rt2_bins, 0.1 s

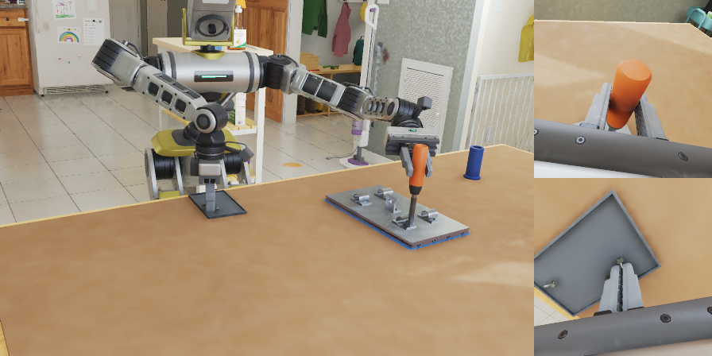R 528 -120 775, 0 0 -100, 96 -29 0, 3. L 767 272 914, 87 -31 -38, -34 -94 0, 30. Base. Camera 1709 -435 1285, -88 34 -34, 34 94 4

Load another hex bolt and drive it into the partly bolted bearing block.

0 127 128 131 128 128 128 254 128 128 128 128 128 128 209 128 128 128
